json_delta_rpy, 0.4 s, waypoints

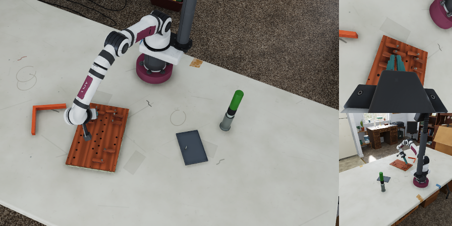R 370 -113 47, -60 -9 -80, -42 88 21, 6. Camera 1062 356 1255, -56 -13 -82, -37 92 11

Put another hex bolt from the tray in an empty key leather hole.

{"arm": {"position": {"x": -1.9, "y": -0.7, "z": 0.0}, "rotation": {"roll": 0.6, "pitch": 0.2, "yaw": 0.4}, "grip": 0.00}}
